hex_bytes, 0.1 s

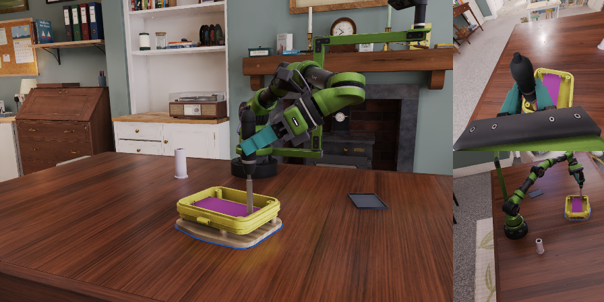R 44 138 729, -85 50 17, 20 0 98, 30. Camera 343, 0 20 98, 100 2 0

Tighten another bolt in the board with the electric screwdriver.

7EC7FF80C7FD80E7FAFF5
